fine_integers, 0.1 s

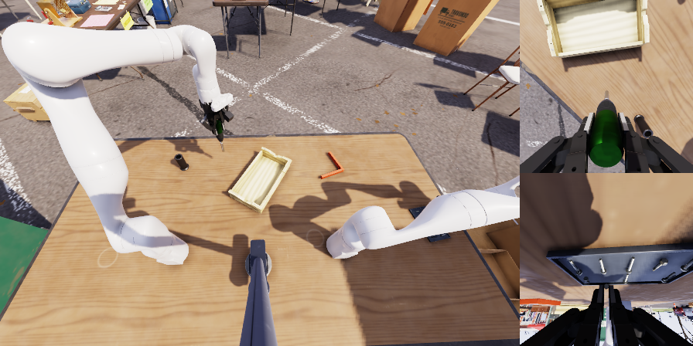R 169 -745 798, -5 71 -71, -100 -6 0, 6. L 493 152 1028, -1 0 -100, -77 64 0, 33. Camera -90 -2 1573, 54 -2 -84, -3 -100 0
16882,-74507,79807,-18210,17127,7587,614,49324,15208,102786,13227,-28423,-15,3252

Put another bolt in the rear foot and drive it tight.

17424,-73012,81841,-18369,17200,7293,0,49325,15207,102870,13229,-28425,-9,0
